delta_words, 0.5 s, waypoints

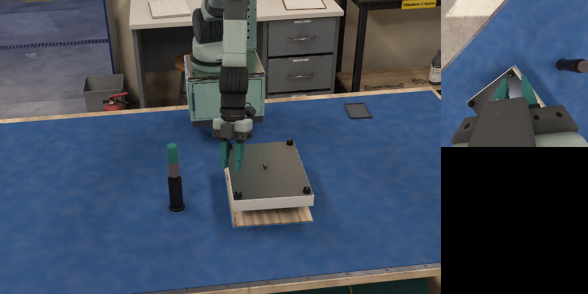R 6 841 1292, -5 94 -33, -92 9 38, 28. Camera 1024, -1 52 85, 100 3 0

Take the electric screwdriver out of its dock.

R left 102 up 47 away 39 tipaway 12 ccw 6 tipright 1 open 19
